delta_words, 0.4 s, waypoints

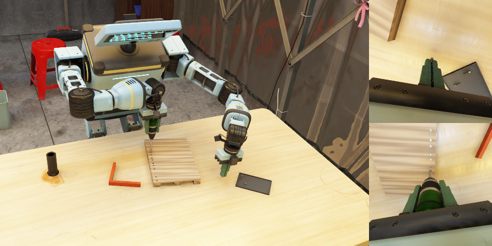R -58 995 1485, 0 100 0, -91 0 -42, 38. L 265 1105 1352, -12 99 -4, 89 12 45, 2. Base. Camera 1150, 5 54 84, 100 -9 0

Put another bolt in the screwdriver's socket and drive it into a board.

R down 4 tipright 1 close 37 L left 93 up 6 near 17 tipaway 3 ccw 39 tipleft 25 close 2 B500500500
